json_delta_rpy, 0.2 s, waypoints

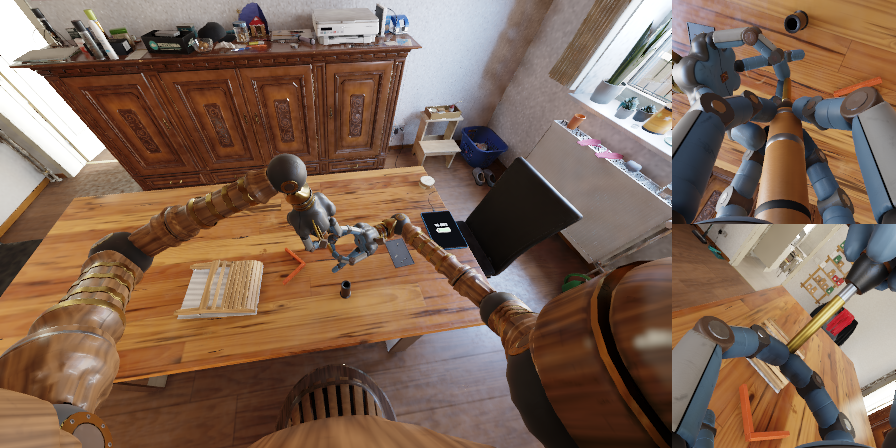R 535 -57 278, -30 95 -3, 95 30 -2, 0, tips 0 -8 162, 131 0 168, 0 8 162, -131 0 168. L 532 -35 392, 9 -24 -97, -85 50 -20, 23, tips 0 25 178, 22 -1 178, -1 -18 180, -21 -1 178. Base. Camera 112 -12 991, 61 -9 -79, -14 -99 0

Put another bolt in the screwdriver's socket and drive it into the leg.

{"right": {"position": {"x": 0.1, "y": -0.6, "z": -3.7}, "rotation": {"roll": 0.0, "pitch": 0.1, "yaw": -0.1}, "thumb": {"thumb_x": 0.0, "thumb_y": 1.9, "thumb_z": -1.5}, "index": {"index_x": 0.1, "index_y": -0.1, "index_z": -0.1}, "middle": {"middle_x": 0.4, "middle_y": -3.0, "middle_z": -1.6}, "ring": {"ring_x": -0.1, "ring_y": 0.0, "ring_z": -0.1}}, "left": {"position": {"x": -0.1, "y": -0.4, "z": -1.4}, "rotation": {"roll": 0.0, "pitch": 0.2, "yaw": -0.1}, "grip": 0.04, "thumb": {"thumb_x": -3.0, "thumb_y": -17.9, "thumb_z": -9.8}, "index": {"index_x": -34.8, "index_y": 0.3, "index_z": -24.8}, "middle": {"middle_x": 0.1, "middle_y": 28.9, "middle_z": -17.9}, "ring": {"ring_x": 30.0, "ring_y": -2.0, "ring_z": -20.0}}, "base": {"forward": -0.1, "left": -0.1, "turn_left": 0.0}}
